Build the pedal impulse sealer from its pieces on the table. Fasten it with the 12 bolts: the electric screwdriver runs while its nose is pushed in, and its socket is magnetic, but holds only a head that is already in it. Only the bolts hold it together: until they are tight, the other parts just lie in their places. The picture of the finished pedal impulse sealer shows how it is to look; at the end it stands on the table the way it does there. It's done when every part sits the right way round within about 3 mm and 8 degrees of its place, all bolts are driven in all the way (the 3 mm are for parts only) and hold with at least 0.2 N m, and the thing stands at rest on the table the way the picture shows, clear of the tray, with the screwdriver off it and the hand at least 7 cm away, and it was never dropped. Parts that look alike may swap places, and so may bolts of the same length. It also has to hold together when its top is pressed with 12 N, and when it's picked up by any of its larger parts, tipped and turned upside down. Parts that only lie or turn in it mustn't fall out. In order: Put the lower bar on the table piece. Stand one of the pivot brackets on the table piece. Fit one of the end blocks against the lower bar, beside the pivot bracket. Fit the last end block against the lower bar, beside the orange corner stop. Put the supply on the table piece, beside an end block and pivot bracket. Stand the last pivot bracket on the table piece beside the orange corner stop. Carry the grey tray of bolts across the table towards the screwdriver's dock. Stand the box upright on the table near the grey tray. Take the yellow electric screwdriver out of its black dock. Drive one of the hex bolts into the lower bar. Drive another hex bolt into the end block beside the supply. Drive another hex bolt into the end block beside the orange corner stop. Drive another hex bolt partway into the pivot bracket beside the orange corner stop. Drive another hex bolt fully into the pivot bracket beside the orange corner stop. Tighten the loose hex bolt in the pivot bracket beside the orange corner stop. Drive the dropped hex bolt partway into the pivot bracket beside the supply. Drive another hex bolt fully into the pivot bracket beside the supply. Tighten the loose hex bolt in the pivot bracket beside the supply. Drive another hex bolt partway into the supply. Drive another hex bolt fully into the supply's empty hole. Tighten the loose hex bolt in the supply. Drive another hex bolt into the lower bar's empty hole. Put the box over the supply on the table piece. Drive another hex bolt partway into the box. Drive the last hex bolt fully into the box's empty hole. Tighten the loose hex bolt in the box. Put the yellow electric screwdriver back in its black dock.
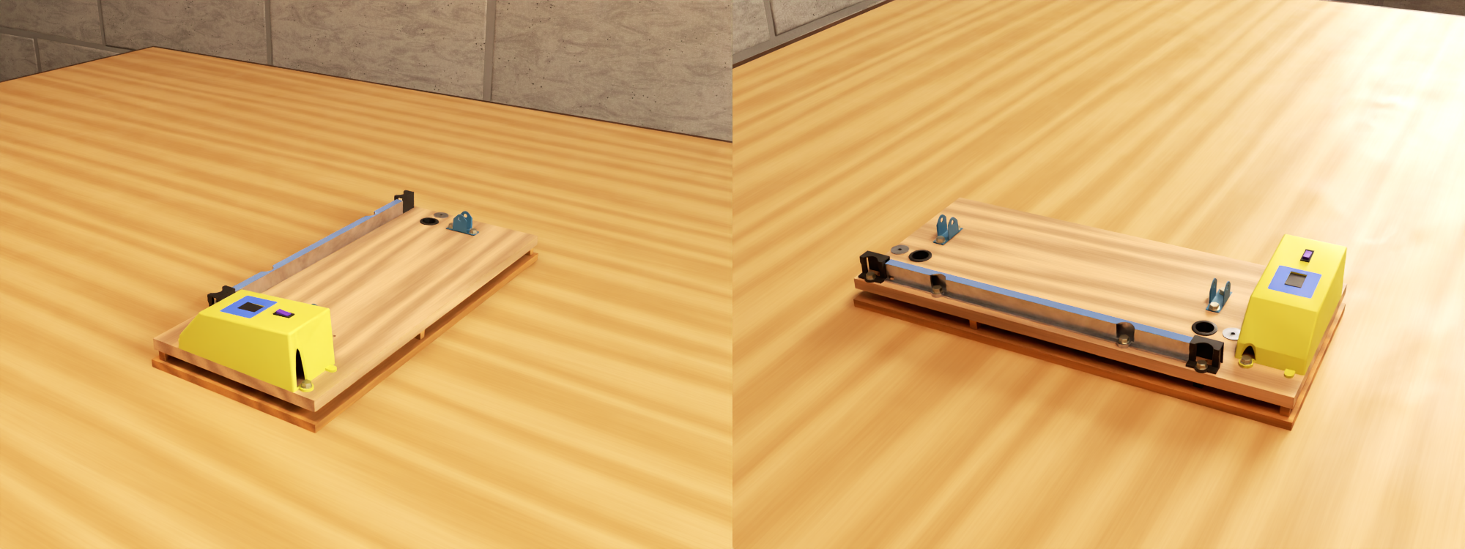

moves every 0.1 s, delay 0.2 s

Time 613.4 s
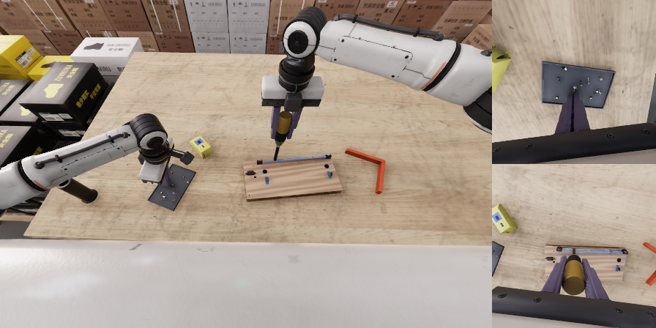C559 R527607339500600498600500498034e589541298 L434646321479598500492498400002e390571273

R498501497
R500500497
R502500498
R503500501
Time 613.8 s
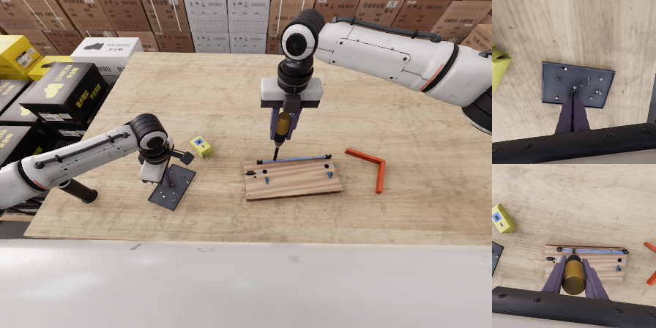C559 R526608338500600499600500498034e589541298 L434646321479598500492498400002e390571273

R502500503
R499500502
R498500501
R497500499
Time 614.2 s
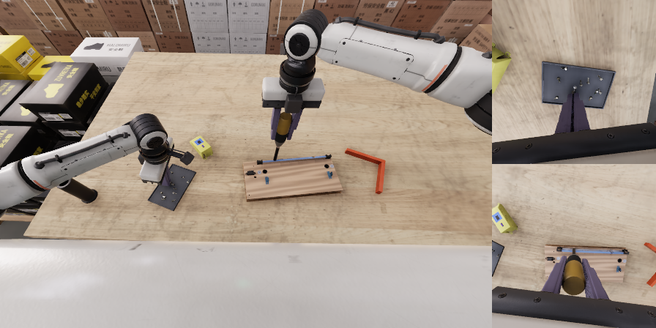C559 R527608339499600498600501498034e590541298 L434646321479598500492498400002e390571273

R498500498
R500500499
R502500500
hold
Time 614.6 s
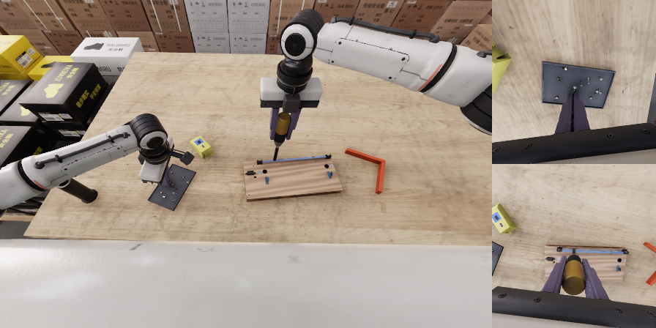C559 R526608339500600499600500498034e589541298 L434646321479598500492498400002e390571273

hold
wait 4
R500502500
R500504500
hold
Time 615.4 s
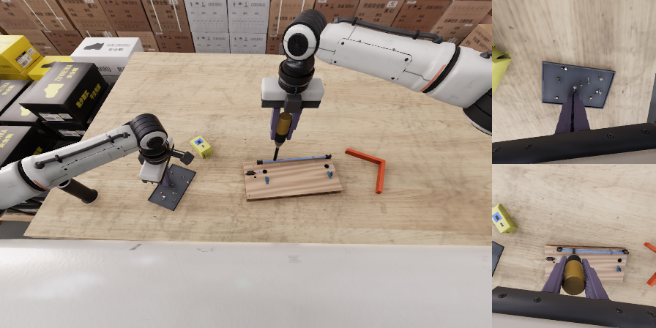C559 R526608339499600499600501498034e590541298 L434646321479598500492498400002e390571273

R500504500
hold
hold
hold
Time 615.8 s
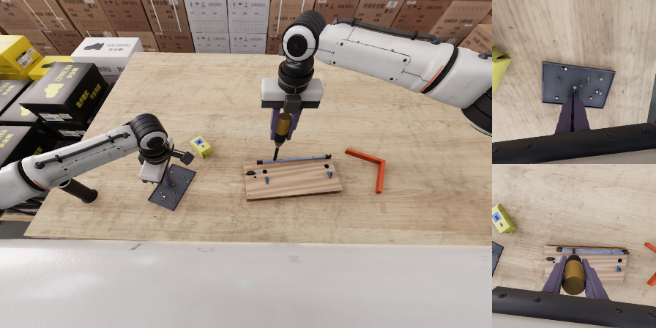C559 R526608339500600499600500498034e589542298 L434646321479598500492498400002e390571273

hold
hold
hold
hold
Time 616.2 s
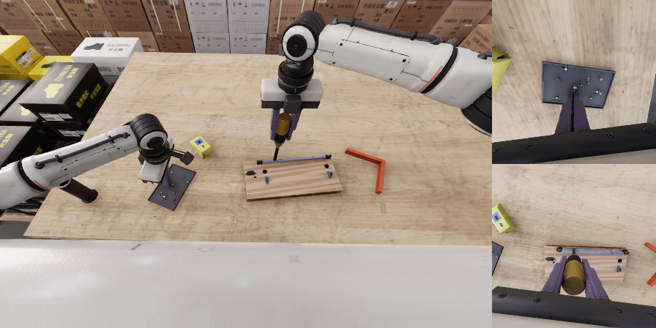C559 R526608339500600499600500498034e589542298 L434646321479598500492498400002e390571273

hold
R500501500
R500499500
R500499500
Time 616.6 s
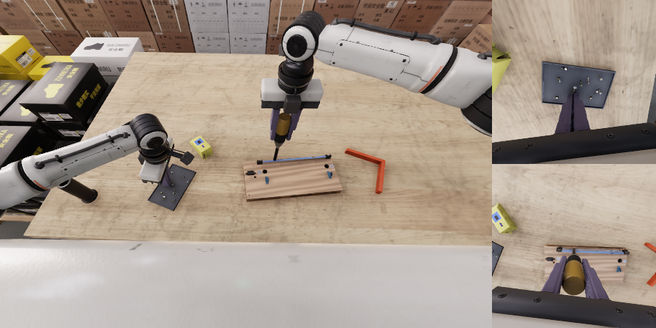C559 R526608339500600499600500498034e589542298 L435646321479598500492498400002e390571273

hold
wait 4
R500502500
R500505500
hold
